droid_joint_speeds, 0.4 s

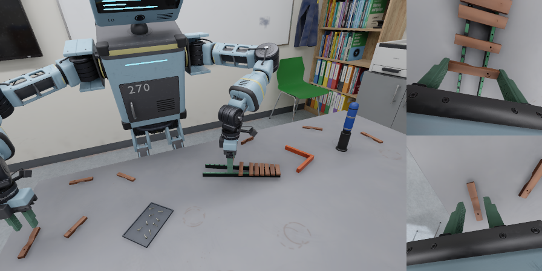R joints 93 65 -92 83 85 -70 26, 492 -474 59, 0 0 -100, 12 99 0, 35. L joints 112 45 -120 107 80 -62 125, 449 240 54, 0 0 -100, 87 -50 0, 88. Torso joints 449. Base. Camera 1097 -61 585, -84 25 -49, 32 95 -7

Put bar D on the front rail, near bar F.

[-0.01, 0.00, -0.01, 0.01, -0.02, 0.02, 0.02, 0.68, -0.01, -0.01, 0.00, -0.01, 0.00, 0.00, 0.00, 0.27, 0.000, 0.000, 0.000, 0.000]
